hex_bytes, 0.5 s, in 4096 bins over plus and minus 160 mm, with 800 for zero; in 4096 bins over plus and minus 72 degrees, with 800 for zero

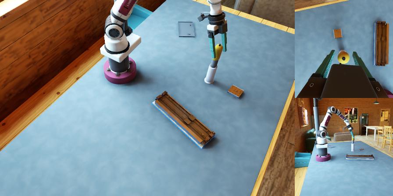R 323 744 828, 23 93 -30, -79 0 -61, 60. Camera 946, 0 80 61, 100 0 0

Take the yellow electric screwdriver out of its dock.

790801929800800800C0A
